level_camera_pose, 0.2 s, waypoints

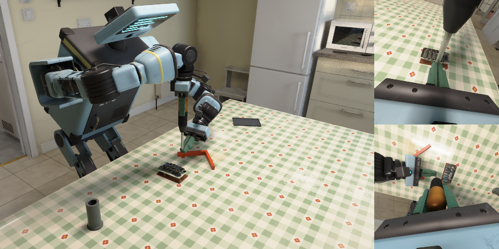R -5 419 1048, 0 100 0, -10 0 -99, 34. L 4 590 1059, -47 48 -74, -84 1 54, 2. Base. Camera 1429, 1 41 91, 100 -3 0
R499605512500600500490500401034 L501647515453548426416501554002 B500500500

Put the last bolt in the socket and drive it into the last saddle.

R499604512500600500490500401000 L501647515453548426416501554000
